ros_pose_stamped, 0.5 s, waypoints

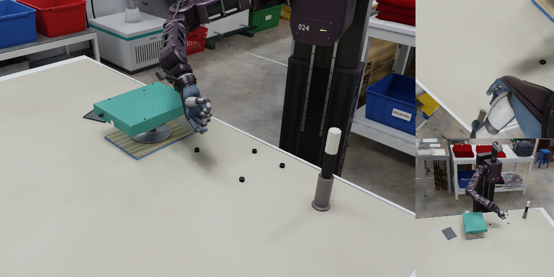R 577 -115 196, 30 95 -8, 4 -10 -99, 35, tips 13 6 97, 13 71 95, 5 36 63, -8 34 56, -18 33 51. Base. Camera 1391 361 705, -74 -43 -51, -51 86 1
pose: {position: {x: 0.5773, y: -0.1153, z: 0.1961}, orientation: {x: -0.730, y: 0.087, z: -0.129, w: 0.665}}
gripper: {position: 0.0352}
thumb: {thumb_x: 0.0131, thumb_y: 0.0056, thumb_z: 0.0967}
index: {index_x: 0.0128, index_y: 0.0706, index_z: 0.0945}
middle: {middle_x: 0.0050, middle_y: 0.0363, middle_z: 0.0628}
ring: {ring_x: -0.0085, ring_y: 0.0339, ring_z: 0.0559}
little: {little_x: -0.0176, little_y: 0.0331, little_z: 0.0505}
base: {forward: 0.0000, left: 0.0000, turn_left: 0.000}

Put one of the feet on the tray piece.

pose: {position: {x: 0.5460, y: -0.1247, z: 0.1318}, orientation: {x: -0.828, y: -0.144, z: -0.170, w: 0.514}}
gripper: {position: 0.0178}
thumb: {thumb_x: 0.0141, thumb_y: 0.0174, thumb_z: 0.0904}
index: {index_x: 0.0144, index_y: 0.0598, index_z: 0.0918}
middle: {middle_x: 0.0052, middle_y: 0.0368, middle_z: 0.0632}
ring: {ring_x: -0.0084, ring_y: 0.0339, ring_z: 0.0565}
little: {little_x: -0.0169, little_y: 0.0334, little_z: 0.0506}
base: {forward: -0.0001, left: 0.0000, turn_left: 0.000}
